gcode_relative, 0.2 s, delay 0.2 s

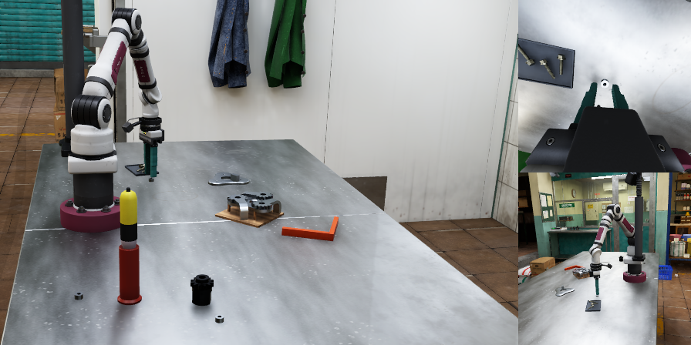R 178 338 791, 0 0 -100, 37 -93 0, 28. Camera -17 -1705 1391, 25 93 -28, 97 -25 4

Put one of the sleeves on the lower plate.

G91 G1 X1.4 Y0.3 Z-3.8
